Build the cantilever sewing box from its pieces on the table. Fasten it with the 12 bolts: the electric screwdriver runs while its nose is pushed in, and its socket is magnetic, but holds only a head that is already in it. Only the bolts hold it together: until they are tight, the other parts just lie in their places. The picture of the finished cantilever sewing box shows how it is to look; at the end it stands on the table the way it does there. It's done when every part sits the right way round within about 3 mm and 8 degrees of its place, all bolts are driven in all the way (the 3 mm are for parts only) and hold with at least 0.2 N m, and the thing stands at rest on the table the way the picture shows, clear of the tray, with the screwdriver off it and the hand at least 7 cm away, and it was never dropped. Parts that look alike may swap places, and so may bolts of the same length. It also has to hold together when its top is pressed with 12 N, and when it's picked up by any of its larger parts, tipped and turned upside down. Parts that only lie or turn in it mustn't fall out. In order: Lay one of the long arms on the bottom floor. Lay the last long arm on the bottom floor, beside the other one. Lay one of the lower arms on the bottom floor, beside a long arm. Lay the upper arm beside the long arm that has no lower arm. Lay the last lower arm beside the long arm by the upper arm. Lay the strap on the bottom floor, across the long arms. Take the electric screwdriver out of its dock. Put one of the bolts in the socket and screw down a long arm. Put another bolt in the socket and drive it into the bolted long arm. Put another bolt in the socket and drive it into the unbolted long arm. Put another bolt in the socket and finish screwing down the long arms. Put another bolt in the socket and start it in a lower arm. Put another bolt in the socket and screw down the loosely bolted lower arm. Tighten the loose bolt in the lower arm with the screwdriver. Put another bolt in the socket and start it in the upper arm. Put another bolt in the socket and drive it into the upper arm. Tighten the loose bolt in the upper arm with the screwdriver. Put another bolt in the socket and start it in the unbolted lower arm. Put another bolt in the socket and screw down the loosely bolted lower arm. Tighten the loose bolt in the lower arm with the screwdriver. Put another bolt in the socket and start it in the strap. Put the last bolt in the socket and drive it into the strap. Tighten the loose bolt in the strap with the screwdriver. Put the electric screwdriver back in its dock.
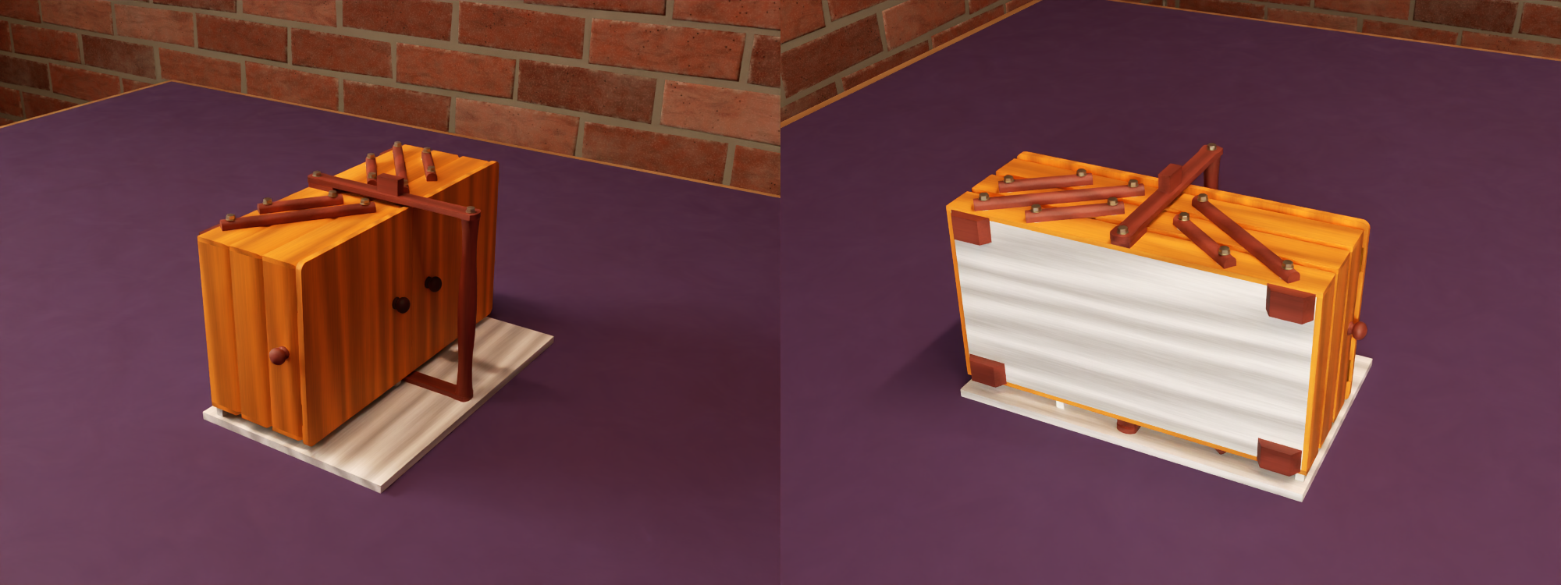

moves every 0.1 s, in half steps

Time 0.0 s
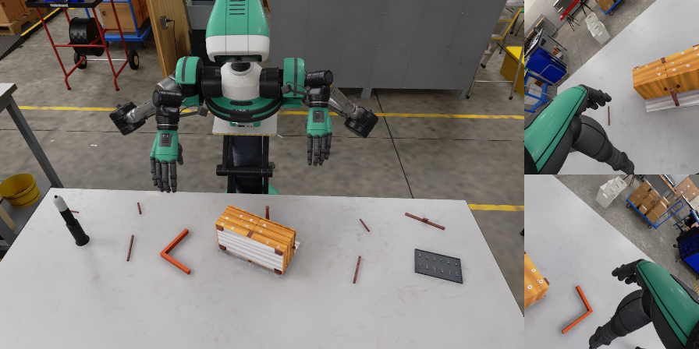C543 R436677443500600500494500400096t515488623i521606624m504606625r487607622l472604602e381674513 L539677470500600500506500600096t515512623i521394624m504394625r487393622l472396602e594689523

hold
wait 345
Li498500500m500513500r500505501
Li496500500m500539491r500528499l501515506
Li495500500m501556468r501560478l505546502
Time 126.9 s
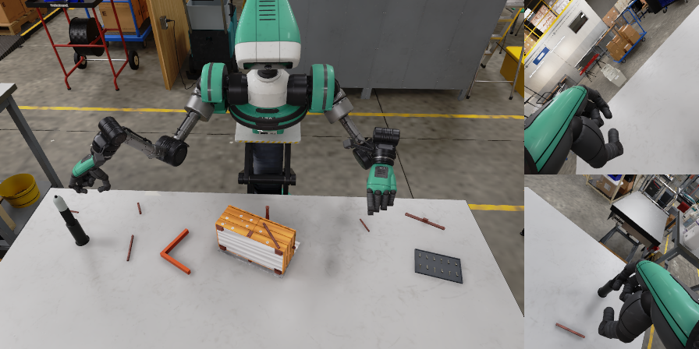C543 R373688435502599486400500490017t517524607i517569608m506543575r490540566l479539559e417701500 L576688412498593463531535588008t517470606i518437608m506457574r490460566l479461560e601713505

R497544499
R497564499
R500582500
R502592503
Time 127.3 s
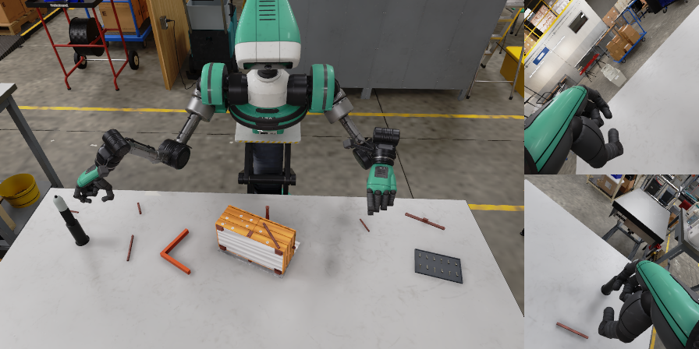C543 R373700435502599486400501490017t517524607i517569608m506543575r490540566l479539559e418709504 L576688412498593463531535588008t517470606i518437608m506457574r490460566l479461560e601713505

R502596503
R501598502
R500596500498500501500
R501596502
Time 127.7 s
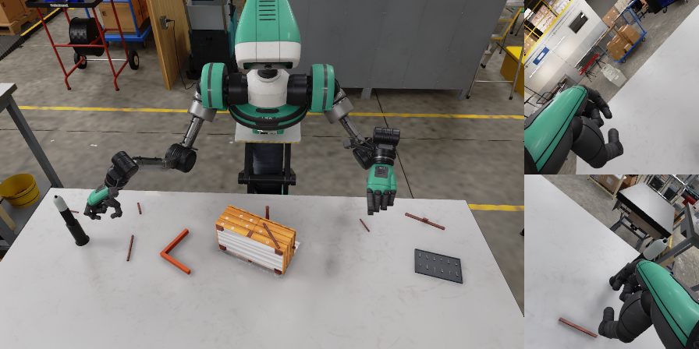C543 R373721435502599486400500490017t517524607i517569608m506543575r490540566l479539559e422720512 L576688412498593463531535588008t517470606i518437608m506457574r490460566l479461560e601713505

R499596503
R499598503
R499592503
R499586503e507524531
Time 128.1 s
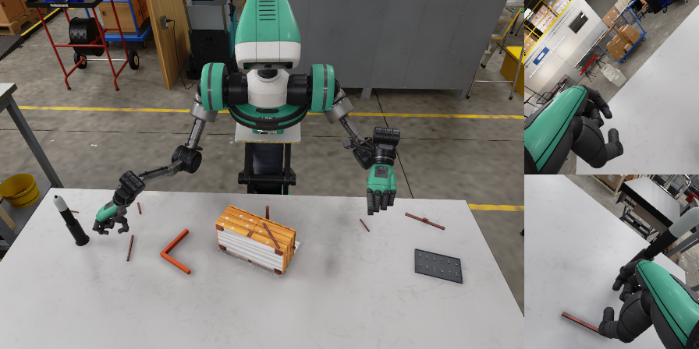C543 R373741436502599486400500490017t517524607i517569608m506543575r490540566l479539559e425727519 L576688412498593463531535588008t517470606i518437608m506457574r490460566l479461560e601713505

R498572501498502501500
R498556501
R500540500
R501530502
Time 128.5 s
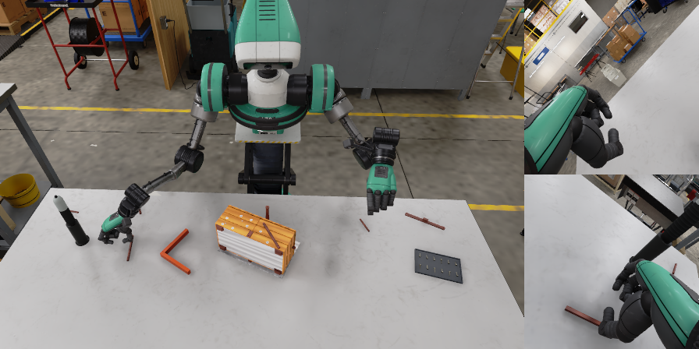C543 R373754436501599485400500491017t517524607i517569608m506543575r490540566l479539559e426730523 L576688412498593463531535588008t517470606i518437608m506457574r490460566l479461560e601713505

R501516502
R500506500
hold
hold
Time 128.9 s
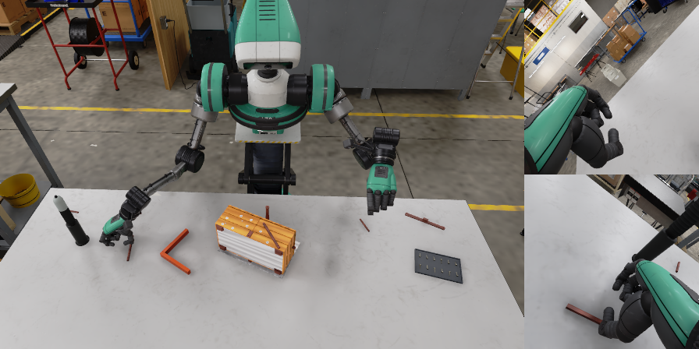C543 R373756436501599485400500491017t517524607i517569608m506543575r490540566l479539559e426731523 L576688412498593463531535588008t517470606i518437608m506457574r490460566l479461560e601713505

hold
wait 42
R500504500
R498512501
R498518501503500501500
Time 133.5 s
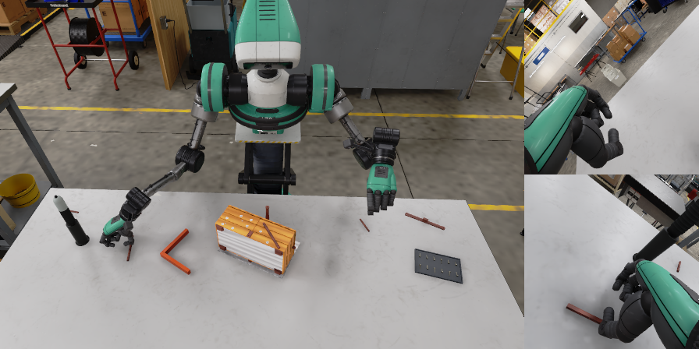C543 R372758436501599485400500491017t517524607i517569608m506543575r490540566l479539559e427731523 L576688412498593463531535588008t517470606i518437608m506457574r490460566l479461560e601713505

R498518501
R499512498
R500506500
hold
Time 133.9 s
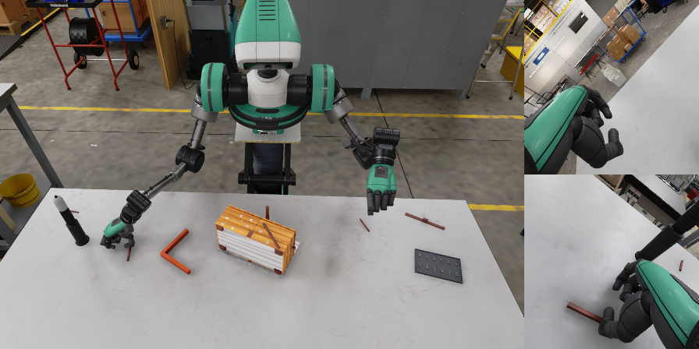C543 R372760436501599486400500491017t517524607i517569608m506543575r490540566l479539559e427731523 L576688412498593463531535588008t517470606i518437608m506457574r490460566l479461560e601713505

hold
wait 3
R500504500
R500508500497500499500
R500508500
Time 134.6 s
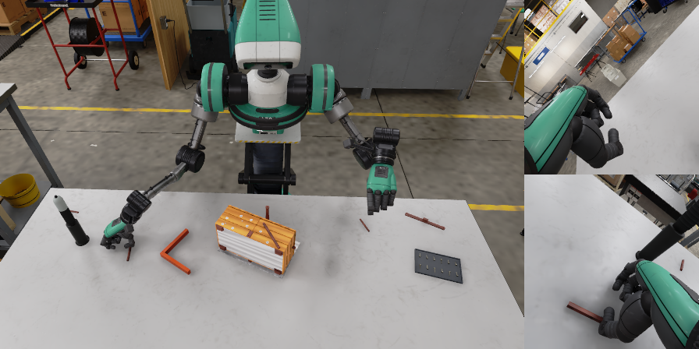C543 R372760436501599485400500491017t517525606i517569608m506543575r490540566l479539559e427731524 L576687412498593463531535588008t517470606i518437608m506457574r490460566l479461560e601713505

R500508500
R503508501
R506506501t501500501
R507506500t501499501
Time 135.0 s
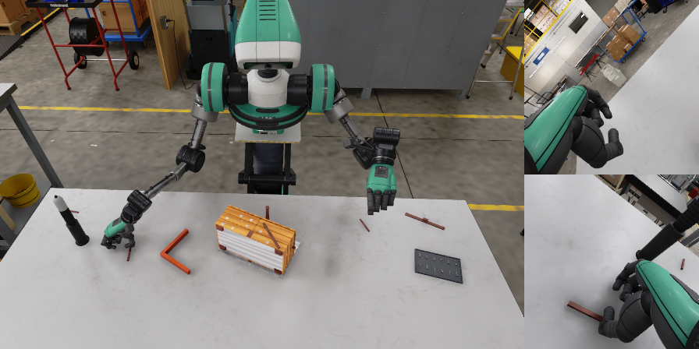C543 R373760436501599485400500491016t517525606i517569608m506543575r490540566l479539559e427731524 L576688412498593463531535588008t517470606i518437608m506457574r490460566l479461560e601713505

R507504500
R510504501
R510504501
hold
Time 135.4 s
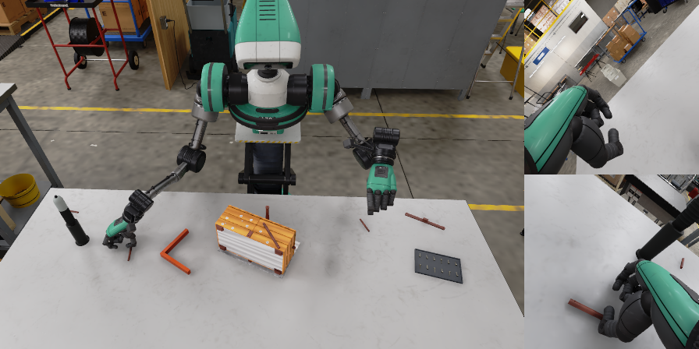C543 R374760436501599485400500491016t517525606i517569608m506543575r490540566l479539559e428732524 L576687412498593463531535588008t517470606i518437608m506457574r490460566l479461560e601713505

R504506500t500497502
hold
hold
Rt500500501e519502493
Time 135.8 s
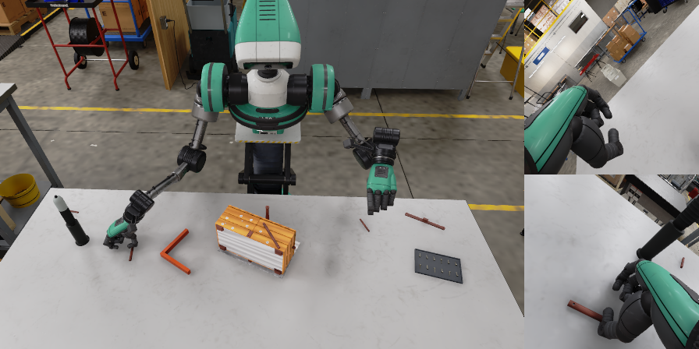C543 R374760436501599485400500491018t517523607i517569608m506543575r490540566l479539559e428732524 L576687412498593463531535588008t517470606i518437608m506457574r490460566l479461560e601713505

Rt500501500
R500502500t500501500
R500492500
R500482500
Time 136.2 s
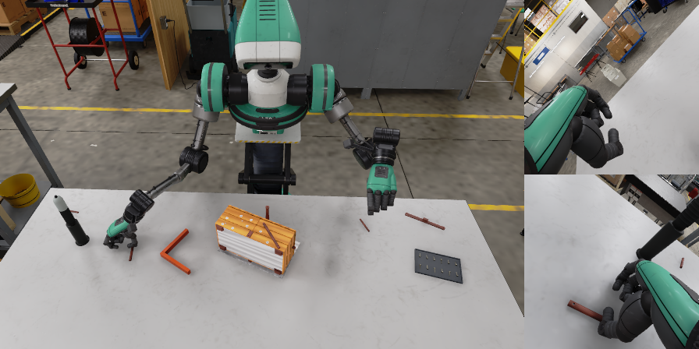C543 R375760436501599485400500491017t517524607i517569608m506543575r490540566l479539559e430732523 L576688412498593463531535588008t517470606i518437608m506457574r490460566l479461560e601713505

R500476500
R498476501
R498484501
hold
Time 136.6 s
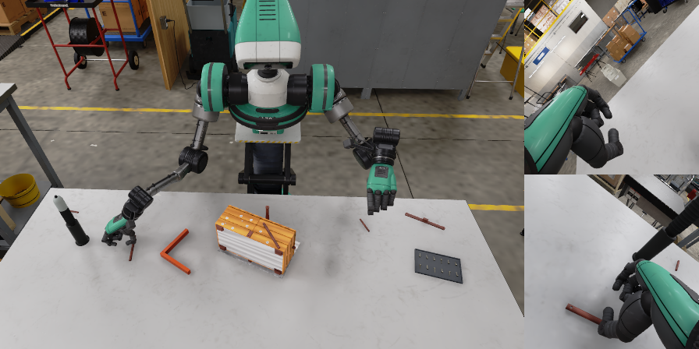C543 R374756436501599485400500491017t517524607i517569608m506543575r490540566l479539559e430732522 L576687412498593463531535588008t517470606i518437608m506457574r490460566l479461560e601713505

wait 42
R503500501t500502500i500498500
R510502501498500501500t500503499i501497499m500500499
R520506502496500500500t500507497i501493497m500500497r500500498l500500498
R528510504493500500500t501514495i502487494r500500497e505514523
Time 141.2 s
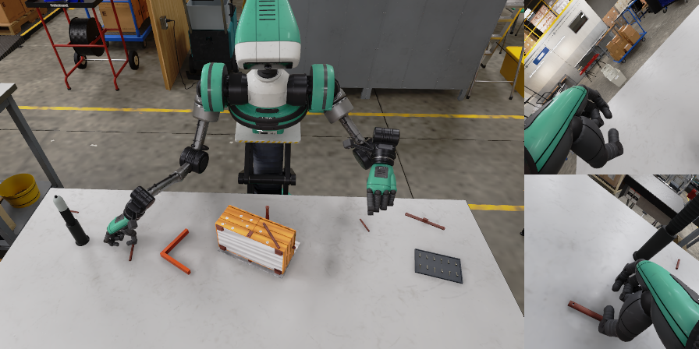C543 R376757436501599484400499491012t517528606i518566607m506543573r490540566l479539559e431733524 L576688412498593463531535588008t517470606i518437608m506457574r490460566l479461560e601713505

R534512505493500500500t501515494i502487494m500500497l501500497e496514528
R528514504494500499500t502516493i503486493m500500497r500500497
R520514502t501510496i501491497m500500497r500500497l501501498
R512512500497500499500t499490505i498510507m500500504r500500502l500500502
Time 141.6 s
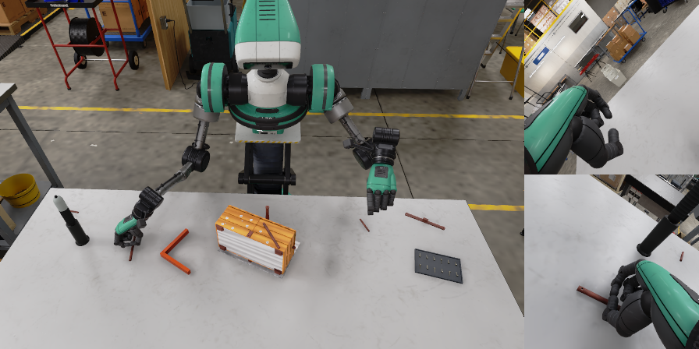C543 R382759437501598480400499491000t518542602i521554602m506543569r490540562l479540556e432735528 L576687412498593463531535588008t517470606i518437608m506457574r490460566l479461560e601713505

R506514501i498510506r499501504
R500514500i498509504m500500502l500500503
R498512501m500500501r500500502l500500502
R500506500
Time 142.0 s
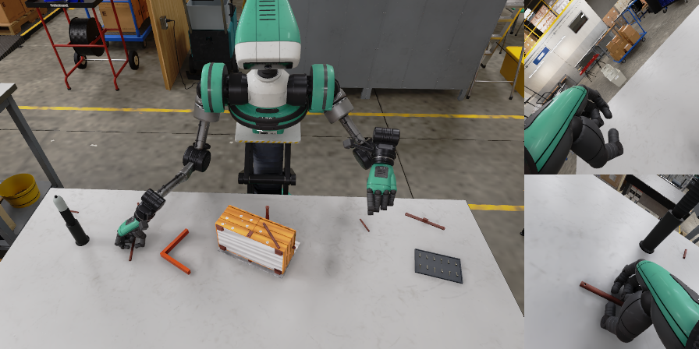C543 R383762437501598479400499491006t517532606i518563607m506543573r490541566l479540559e432736529 L576687412498593463531535588008t517470606i518437608m506457574r490460566l479461560e601713505

Rt500499501
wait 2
Rt500498502i500500501
hold
Rt500500502i500498501
Rt500501500i500499499
Rt500504499i500496498m500500498r500500498l500500498
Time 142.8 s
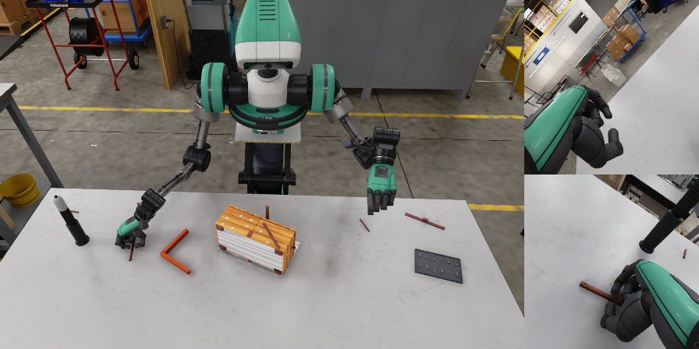C543 R383762437501598479400499491006t517532606i518562608m506543574r490540566l479539560e432736529 L576687412498593463531535588008t517470606i518437608m506457574r490460566l479461560e601713505

Rt501505498i501496498m500500497r500500497
Rm500500497r500500497l501500497
Rt500502500i500498500m500500497r500500497
Rt500501500i500498500m500500497r500500497l501501498
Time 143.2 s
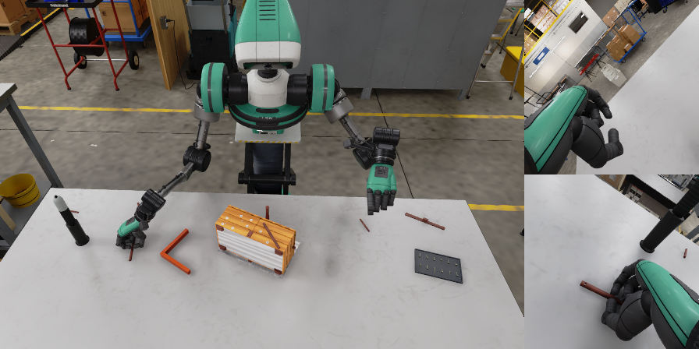C543 R383762437501598479400499491000t518537604i519558606m506543570r490540562l479539556e432736529 L576687412498593463531535588008t517470606i518437608m506457574r490460566l479461560e601713505

Rt500501500m500500497r500500497l500500498
Rt500502500i500498500m500500497r500500497l500500498
Ri500498500m500500497r500500497l500500498
Rt500502500m500500497l500501498
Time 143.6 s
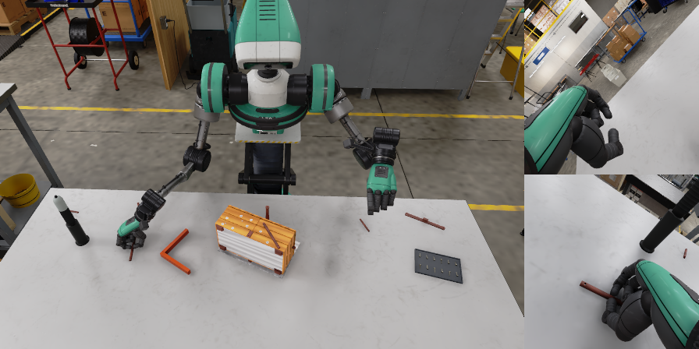C543 R383762437501598479400499491000t518538605i519557606m506543566r491540559l479540554e432736529 L576687412498593463531535588008t517470606i518437608m506457574r490460566l479461560e601713505

Ri501497500r500501498l500501498
Rt500503499m500501498l500501498
Ri500497499r499501499
Ri500497499m500501499r499501499l500501499
Rm500501499
Rr500501499
Rr500502499
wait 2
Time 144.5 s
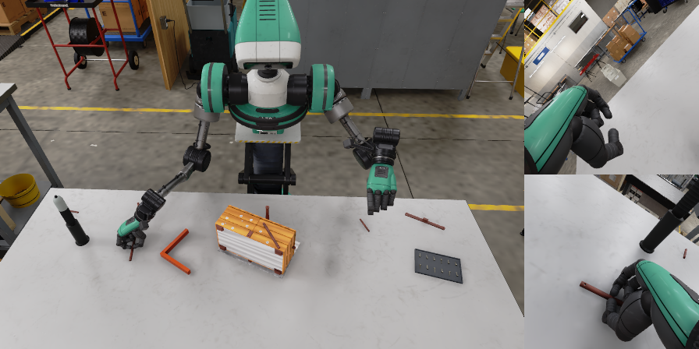C543 R383762437501598479400499491000t518537605i519557607m506545562r490543556l478542551e432736529 L576687412498593463531535588008t517470606i518437608m506457574r490460566l479461560e601713505

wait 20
R500500500
R501488502
R501472502500498500500t500504499
R503452501500492500500
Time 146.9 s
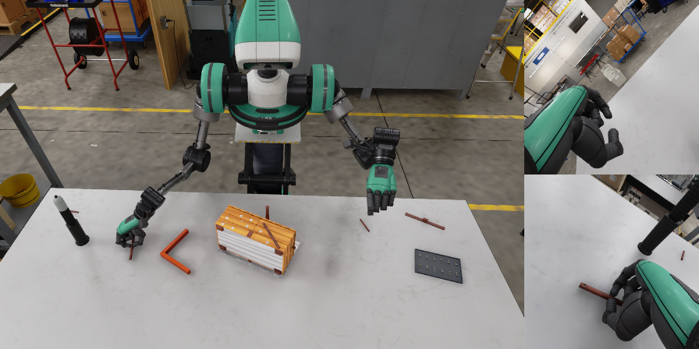C543 R383758437501598479400499490000t518538605i519557607m506545562r490543556l478542551e432736529 L576688412498593463531535588008t517470606i518437608m506457574r490460566l479461560e601713505

R504436500500486500500i501496498
R507420500500478500500
R510408501500470500500e474488495
R510402501499468498500
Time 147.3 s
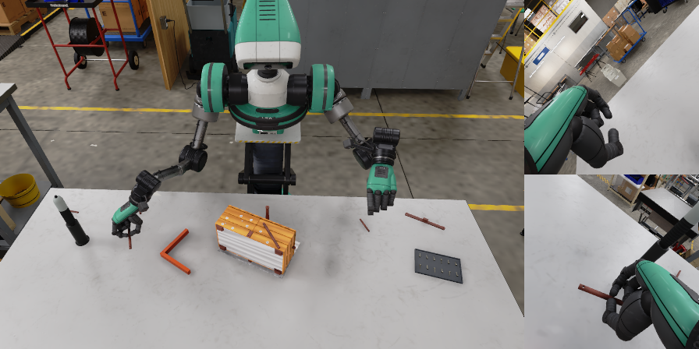C543 R385741437505598479404499473000t518538606i519557607m506545562r490543556l478542551e429734527 L576687412498593463531535588008t517470606i518437608m506457574r490460566l479461560e601713505

R512402500499468498500
R511402498499468498500t501504498
R515404498500466500500
R525406499500464500500
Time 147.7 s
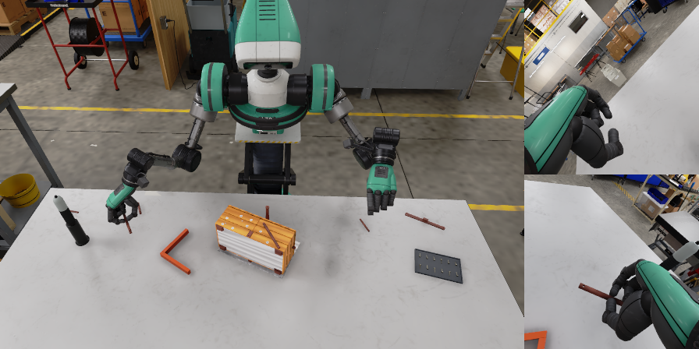C543 R388721437510598481413499451000t518538606i519557607m506545562r490543556l478542551e423729523 L576688412498593463531535588008t517470606i518437608m506457574r490460566l479461560e601713505

R544418499499462498500
R566438497499460498500
R583460498499460498500
R594480496499462498500e513504494
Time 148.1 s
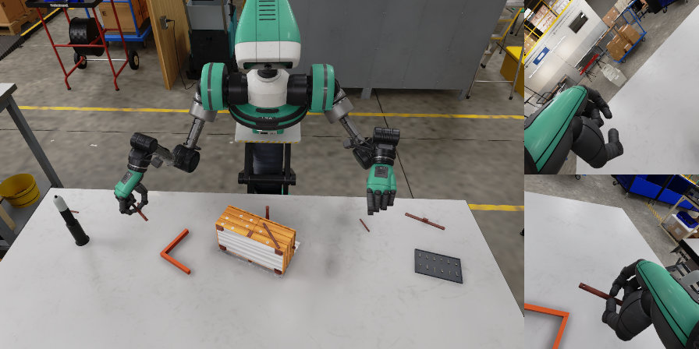C543 R403710436515597484430499429000t518538606i519556607m506545562r490543556l478542551e423726518 L576688412498593463531535588008t517470606i518437608m506457574r490460566l479461560e601713505

R597492497499466498500
R599500497499468498500
R599502497499468498500
R599502497499466498500
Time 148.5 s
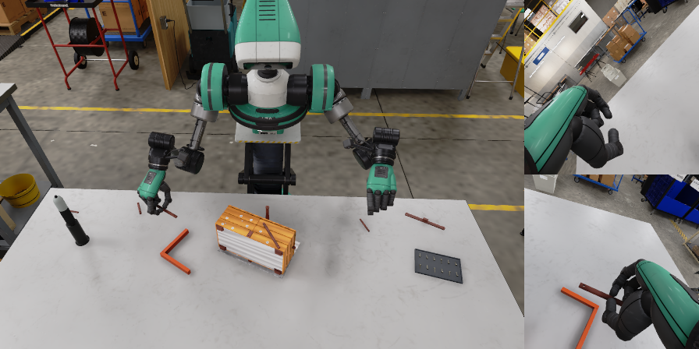C543 R423710436519597487449498414000t518538606i519556607m506545562r490543556l478542551e428728518 L576687412498593463531535588008t517470606i518437608m506457574r490460566l479461560e601713505

R598500496501466497500
R597498497501466497500
R597498497499468498500e507496493
R598498498499468498500
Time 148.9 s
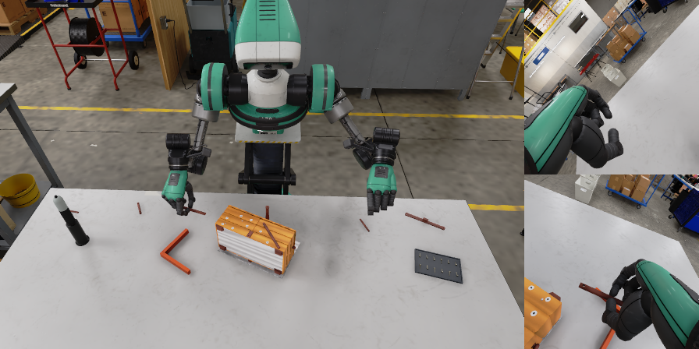C543 R444709435522597492470499405000t518538606i519556607m506545562r490543556l478542551e432728516 L576688412498593463531535588008t517470606i518437608m506457574r490460566l479461560e601713505

R596498500501468497500e501492490
R598498498501466497500e494488487
R597500497499466498500
R596506495499466498500e509492485
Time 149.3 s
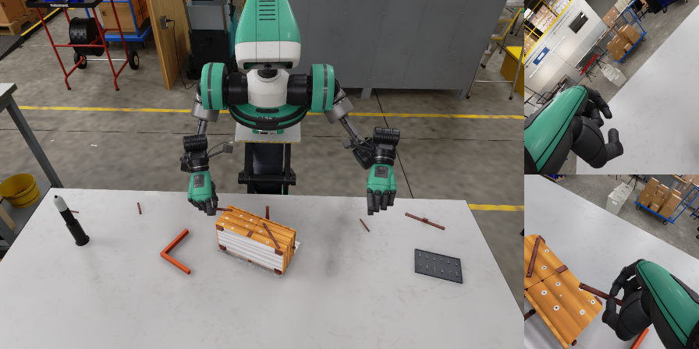C543 R464709435524597498494499400000t518538606i519556607m506545562r490543556l478542551e433726513 L576688412498593463531535588008t517470606i518437608m506457574r490460566l479461560e601713505

R587516496499466498500e498492489
R564532498501470497500
R541542498501476497500
R522544498499486498500
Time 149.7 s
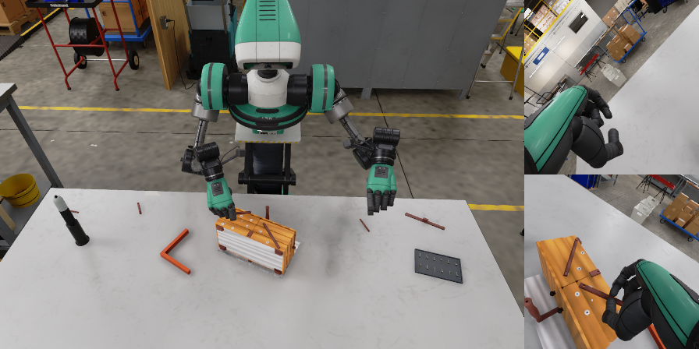C543 R477716435525597503514499401000t518538606i519556607m506545562r490543556l478542551e433726513 L576688412498593463531535588008t517470606i518437608m506457574r490460566l479461560e601713505

R509540499499494498500
R503534501500498500500
R500526500
hold
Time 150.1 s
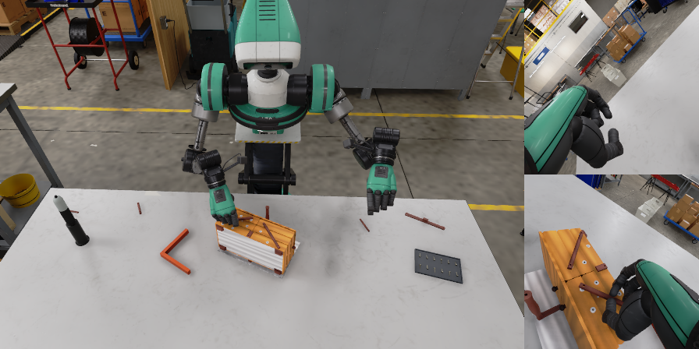C543 R478723435524597503516499401000t518538606i519556607m506545562r490543556l478542551e433729517 L576687412498593463531535588008t517470606i518437608m506457574r490460566l479461560e601713505

hold
hold
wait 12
Rt501505498
hold
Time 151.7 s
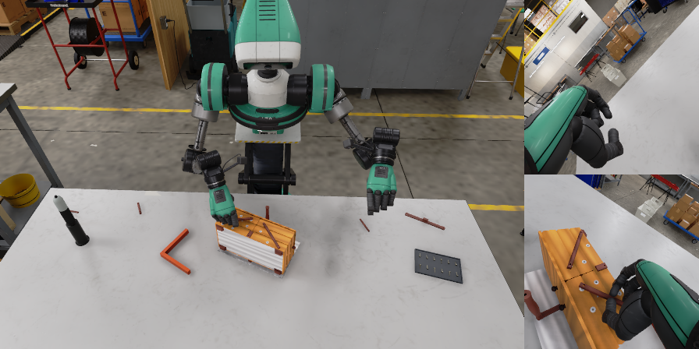C543 R478723435524597503516499401000t518538606i519556607m506545562r490543556l478542551e433729517 L576688412498593463531535588008t517470606i518437608m506457574r490460566l479461560e601713505

hold
hold
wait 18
R500500500499500498500
R500504500501500494500
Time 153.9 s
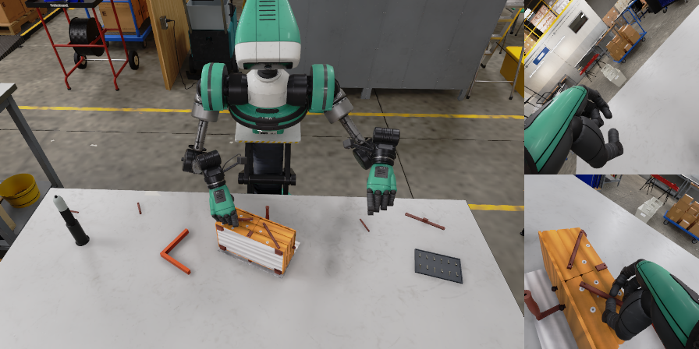C543 R478723435525597503516499401000t519538606i519556607m506545562r490543556l478542551e433729517 L576688412498593463531535588008t517470606i518437608m506457574r490460566l479461560e601713505

R501506502502500492500
R501506502502500492500
R501506502500500493500i500497499
hold
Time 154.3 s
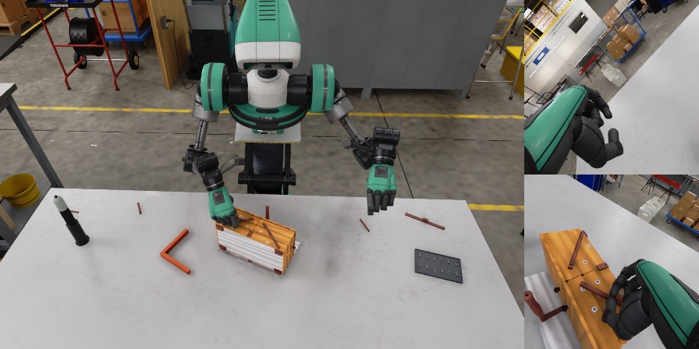C543 R478724435530595504516499401000t519538606i519557607m506545562r490543556l478542551e433730519 L576688412498593463531535588008t517470606i518437608m506457574r490460566l479461560e601713505

hold
Ri501496498
hold
hold
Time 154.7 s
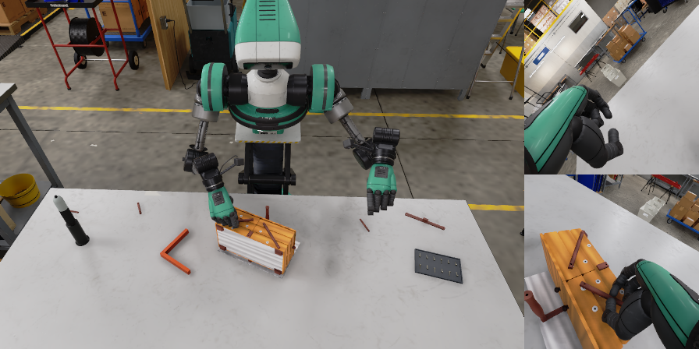C543 R478724435531595504516499401000t519538606i519557608m506545562r490543556l478542551e433731519 L576688412498593463531535588008t517470606i518437608m506457574r490460566l479461560e601713505

hold
hold
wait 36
Ri500495498
hold
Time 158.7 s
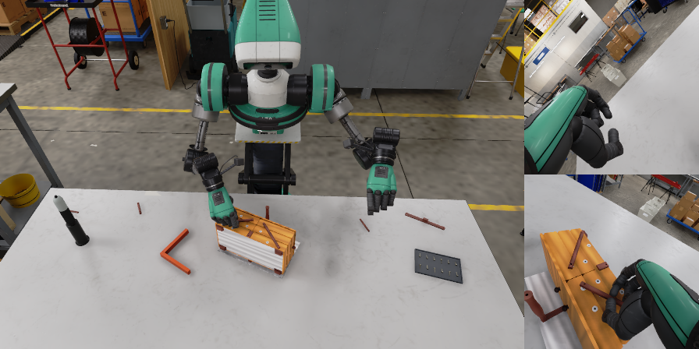C543 R478724435531595504516499401000t519538606i518557608m506545562r490543556l478542551e433731519 L576688412498593463531535588008t517470606i518437608m506457574r490460566l479461560e601713505

hold
R498500501500496500500t500505497
R498500501500494500500
R498502501
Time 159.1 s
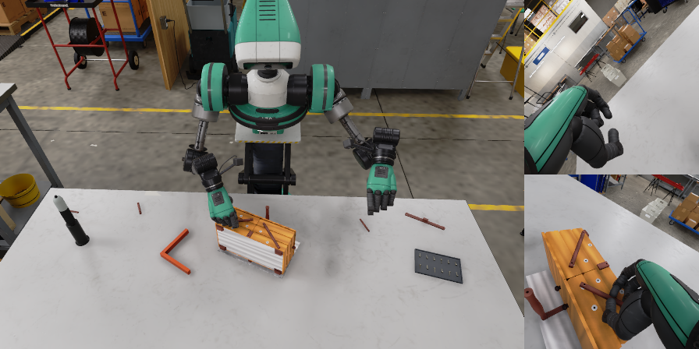C543 R478724435530595505518499402000t518538606i518556608m506545562r490543556l478542551e433731519 L576688412498593463531535588008t517470606i518437608m506457574r490460566l479461560e601713505

R500504500
hold
hold
hold
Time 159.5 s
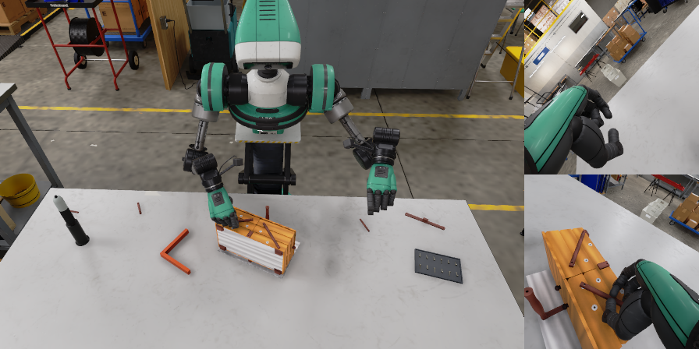C543 R478725435530595505518499402000t518538606i518556608m506545562r490543556l478542551e433731519 L576687412498593463531535588008t517470606i518437608m506457574r490460566l479461560e601713505

hold
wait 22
Ri501495497
hold
hold
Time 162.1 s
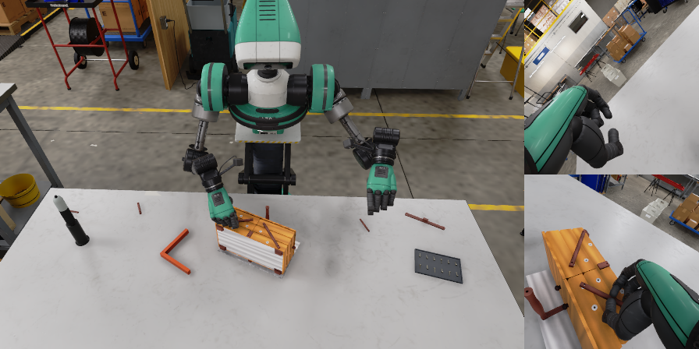C543 R478725435530595505518499402000t518538606i519556608m506545562r490543556l478542551e433731519 L576688412498593463531535588008t517470606i518437608m506457574r490460566l479461560e601713505

hold
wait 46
R499502498
hold
Ri501496498
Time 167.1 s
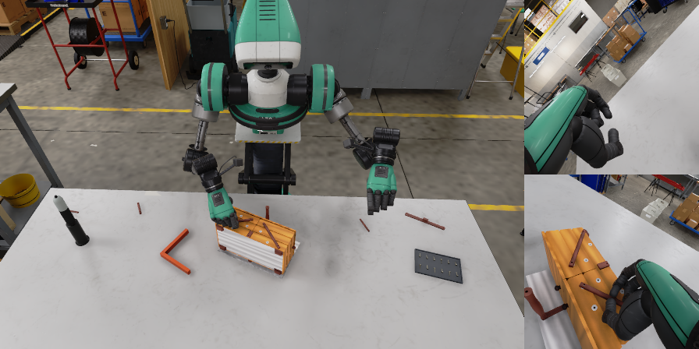C543 R478725435530595505518499402000t518538606i519556608m506545562r490543556l478542551e433731519 L576687412498593463531535588008t517470606i518437608m506457574r490460566l479461560e601713505

Rt500505497
hold
hold
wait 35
Rt500502499i500498499
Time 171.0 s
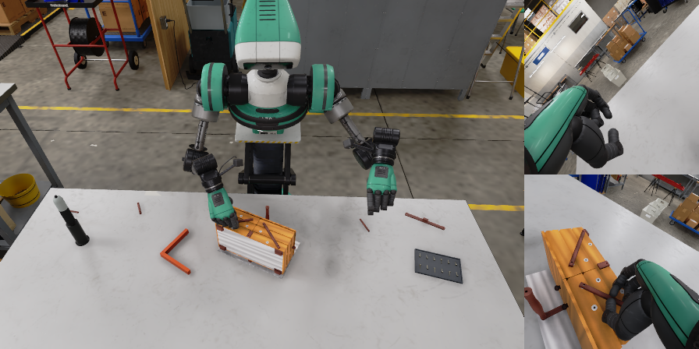C543 R478725435530595505518499402000t518538606i519556608m506545562r490543556l478542551e433731519 L576688412498593463531535588008t517470606i518437608m506457574r490460566l479461560e601713505

Rt500499500i500501500
hold
Rt500498500i500502500
Rt500497500i500503500
